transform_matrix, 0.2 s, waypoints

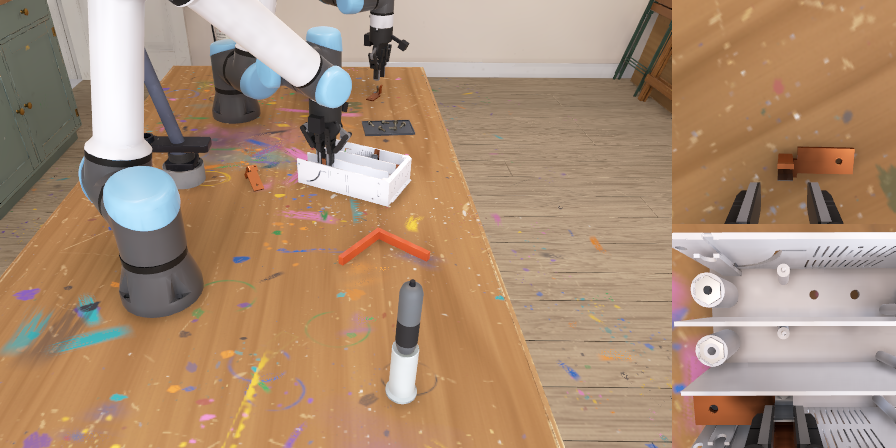R 357 -16 838, 0 0 -100, 89 -46 0, 14. L 518 603 840, 0 0 -100, -48 -88 0, 32. Camera 396 -1185 1437, -1 83 -56, 100 1 0
right matrix: 0.456 0.890 0.002 0.357 0.890 -0.456 0.003 -0.016 0.004 0.001 -1.000 0.838; gripper: 0.014
left matrix: 0.879 -0.477 0.003 0.518 -0.477 -0.879 0.003 0.603 0.001 -0.003 -1.000 0.840; gripper: 0.032

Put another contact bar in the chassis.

right matrix: 0.455 0.891 0.002 0.357 0.891 -0.455 0.003 -0.016 0.004 0.001 -1.000 0.837; gripper: 0.032
